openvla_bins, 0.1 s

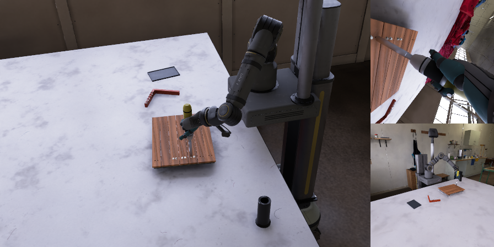R 1 -8 1478, -25 -14 96, -92 33 -20, 0, tips 57 80 65, 18 26 64, 4 24 52. Base. Camera 1802, -6 -80 -59

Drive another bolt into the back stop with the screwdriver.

129 129 129 128 128 128 0 128 128 128 128 128 128 128 128 128 128 128 128
